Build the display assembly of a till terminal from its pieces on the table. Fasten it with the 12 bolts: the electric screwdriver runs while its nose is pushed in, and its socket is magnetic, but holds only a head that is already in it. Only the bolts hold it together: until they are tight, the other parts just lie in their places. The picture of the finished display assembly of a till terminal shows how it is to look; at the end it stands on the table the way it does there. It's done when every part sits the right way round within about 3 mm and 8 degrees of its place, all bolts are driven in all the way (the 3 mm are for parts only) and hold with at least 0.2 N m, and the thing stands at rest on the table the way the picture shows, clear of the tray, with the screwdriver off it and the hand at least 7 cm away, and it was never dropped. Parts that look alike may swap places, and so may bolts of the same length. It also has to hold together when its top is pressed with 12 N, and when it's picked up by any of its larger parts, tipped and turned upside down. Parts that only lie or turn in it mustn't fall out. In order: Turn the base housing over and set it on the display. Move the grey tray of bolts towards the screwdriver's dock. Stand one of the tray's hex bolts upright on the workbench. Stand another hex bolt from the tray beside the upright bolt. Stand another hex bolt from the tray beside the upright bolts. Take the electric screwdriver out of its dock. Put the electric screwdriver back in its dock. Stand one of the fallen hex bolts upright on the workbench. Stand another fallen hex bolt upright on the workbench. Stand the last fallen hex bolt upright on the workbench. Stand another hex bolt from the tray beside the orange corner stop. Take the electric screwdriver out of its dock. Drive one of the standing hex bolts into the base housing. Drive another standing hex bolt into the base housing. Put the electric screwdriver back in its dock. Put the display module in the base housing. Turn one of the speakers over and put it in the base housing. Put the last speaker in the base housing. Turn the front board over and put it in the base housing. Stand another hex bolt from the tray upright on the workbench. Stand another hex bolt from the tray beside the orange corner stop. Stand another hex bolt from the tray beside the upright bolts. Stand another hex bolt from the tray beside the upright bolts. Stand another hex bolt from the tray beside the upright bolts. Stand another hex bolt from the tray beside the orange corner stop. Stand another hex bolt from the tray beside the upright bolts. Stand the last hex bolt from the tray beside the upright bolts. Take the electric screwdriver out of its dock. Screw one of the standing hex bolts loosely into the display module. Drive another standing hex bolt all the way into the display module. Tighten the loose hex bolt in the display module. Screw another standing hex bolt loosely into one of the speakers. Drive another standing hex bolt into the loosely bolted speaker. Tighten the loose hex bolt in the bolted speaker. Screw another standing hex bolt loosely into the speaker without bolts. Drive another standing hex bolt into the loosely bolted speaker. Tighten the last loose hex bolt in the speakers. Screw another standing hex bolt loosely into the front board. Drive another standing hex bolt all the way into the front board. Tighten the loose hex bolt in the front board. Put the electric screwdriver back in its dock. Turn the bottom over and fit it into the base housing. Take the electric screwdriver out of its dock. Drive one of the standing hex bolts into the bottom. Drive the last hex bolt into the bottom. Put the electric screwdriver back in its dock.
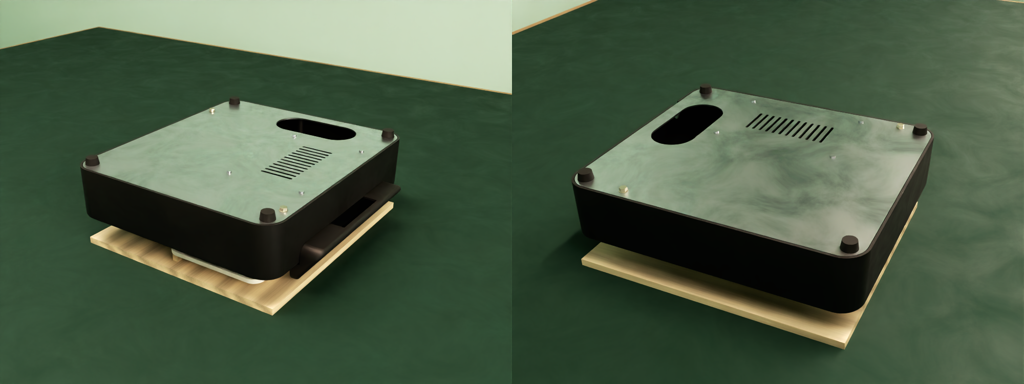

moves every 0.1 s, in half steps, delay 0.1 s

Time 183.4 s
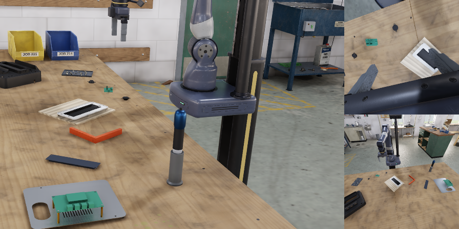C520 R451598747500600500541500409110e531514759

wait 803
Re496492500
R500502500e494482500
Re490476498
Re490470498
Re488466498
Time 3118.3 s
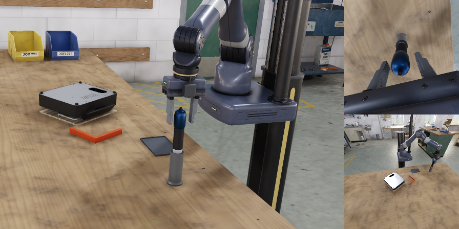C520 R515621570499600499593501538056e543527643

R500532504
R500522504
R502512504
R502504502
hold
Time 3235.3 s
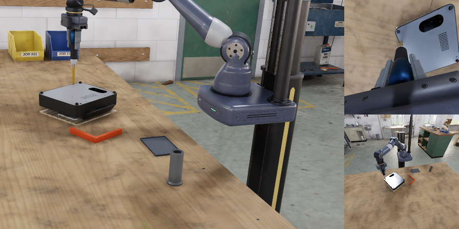C520 R408609733499600499577500436035e491542719

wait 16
R504496500
R504496498
hold
R502500498
R500502500
hold
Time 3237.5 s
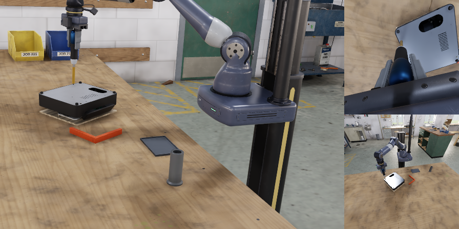C520 R408609733499600499577500436035e491542719

R502500500
hold
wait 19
R502498500
R502494500
R502492500
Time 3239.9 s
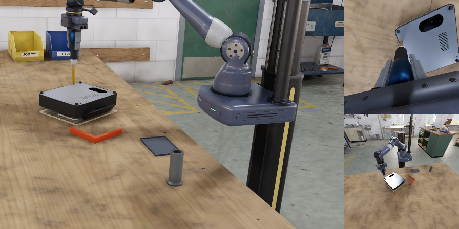C520 R408609733499600499577500436035e491542719

hold
R504496502
R504498502
R504500500
R504500500
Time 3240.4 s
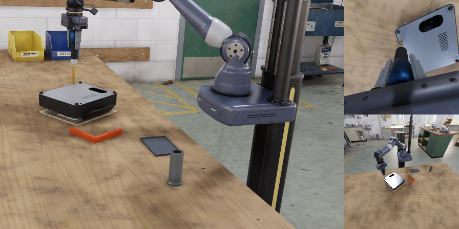C520 R408609733499600499577500436035e491542719

R504500500
hold
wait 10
R502500500
R502506500
R504510500
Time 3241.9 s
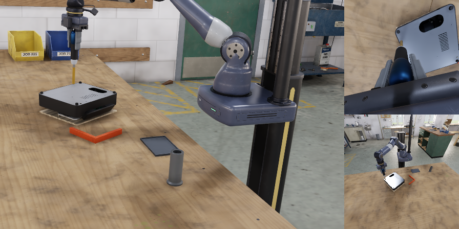C520 R408609733498600499577500436035e492541719

R504510502
hold
hold
hold
hold
